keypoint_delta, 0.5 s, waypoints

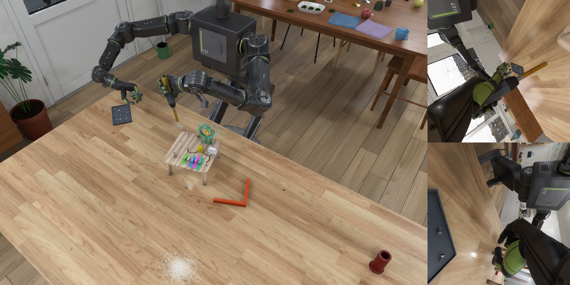R -401 1034 1286, 41 65 -64, 85 -1 53, 1, tips 17 35 106, 18 58 108, 7 43 72, -10 41 65, -21 39 59. L -242 822 1066, -89 43 -15, 5 -25 -97, 0, tips 63 -97 79, 21 -40 83, 6 -30 65, -11 -30 62, -28 -40 70. Base. Camera 1890, -1 71 70, 100 2 0

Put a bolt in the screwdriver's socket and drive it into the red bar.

R474502493450556553460556554t500500500i500501500m500500501r500499501l500500501 L556501423514504463509505462t500501501i500501496m499499496r500499496l500499499
